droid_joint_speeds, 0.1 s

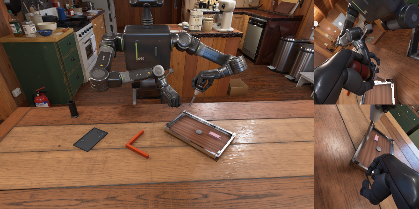R joints 76 7 -96 118 36 -75 74, 308 142 69, -6 6 -100, 74 68 0, 4, tips 18 33 106, 18 61 107, 7 43 74, -10 40 66, -21 39 60. L joints 35 66 -18 106 129 -95 -77, 335 272 198, -3 -35 -94, 37 87 -33, 28, tips 15 -25 124, 24 -67 126, 6 -67 125, -10 -43 56, -22 -42 51. Torso joints 250. Base. Camera 1194 1 658, -84 5 -54, 5 100 0

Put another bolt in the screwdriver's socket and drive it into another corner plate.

[-0.05, 0.56, 0.05, 0.33, -0.10, -0.04, 0.09, 0.96, 0.000, 0.000, 0.000, 0.000, 0.000, 0.000, 0.000, 0.000, 0.000, 0.000, 0.000, 0.000, 0.000, 0.000, 0.000, 0.01, 0.00, 0.00, 0.00, 0.00, 0.00, 0.01, 0.87, 0.000, 0.000, 0.000, 0.000, 0.000, 0.000, 0.000, 0.000, 0.000, 0.000, 0.000, 0.000, 0.000, 0.000, 0.000, 0.000, 0.000, 0.000, 0.00]
